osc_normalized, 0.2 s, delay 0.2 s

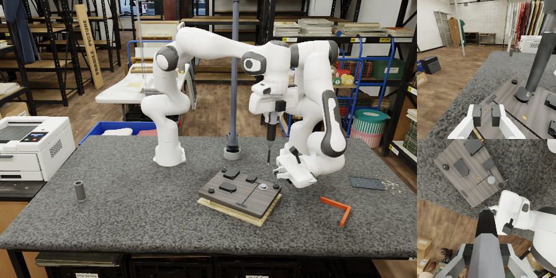R 466 125 429, 1 1 -100, -42 91 0, 32. L 512 159 205, 26 -96 -9, -97 -26 0, 13. Camera 1585 -92 879, -90 -3 -44, -3 100 0

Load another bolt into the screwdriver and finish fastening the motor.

[-0.127, 0.048, -0.227, 0.000, 0.000, 0.000, 0.44, -0.060, 0.255, -0.054, 0.000, 0.000, 0.000, 0.68]
